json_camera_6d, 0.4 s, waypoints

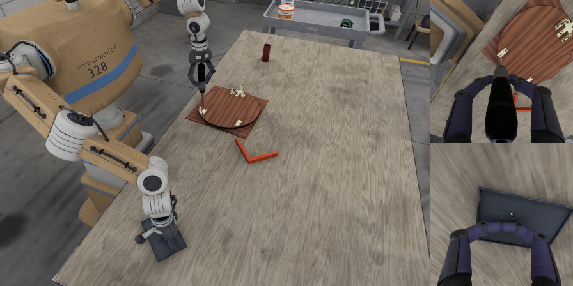R -142 306 851, 0 70 71, -64 -55 54, 0, tips 0 -7 129, 0 6 130. L -53 -252 1133, 2 72 70, 92 -29 27, 24, tips 0 20 146, 0 -20 146. Base. Camera 824, 1 -70 -71
{"right": {"position": [-0.142, 0.306, 0.851], "rotation": [-0.768, 0.457, -0.448, -0.640, -0.549, 0.537], "gripper": 0.000, "thumb": [0.000, -0.007, 0.129], "index": [0.000, 0.006, 0.130]}, "left": {"position": [-0.053, -0.252, 1.133], "rotation": [-0.395, -0.633, 0.666, 0.918, -0.290, 0.269], "gripper": 0.024, "thumb": [0.000, 0.020, 0.146], "index": [0.000, -0.020, 0.146]}, "base": [0.000, 0.000, 0.000]}

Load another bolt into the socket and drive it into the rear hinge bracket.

{"right": {"position": [-0.144, 0.308, 0.852], "rotation": [-0.769, 0.457, -0.448, -0.639, -0.551, 0.536], "gripper": 0.000, "thumb": [0.000, 0.000, 0.125], "index": [0.000, -0.005, 0.124]}, "left": {"position": [-0.053, -0.253, 1.133], "rotation": [-0.395, -0.634, 0.665, 0.918, -0.290, 0.269], "gripper": 0.009, "thumb": [0.000, -0.003, 0.135], "index": [0.000, 0.015, 0.128]}, "base": [0.000, -0.001, 0.000]}
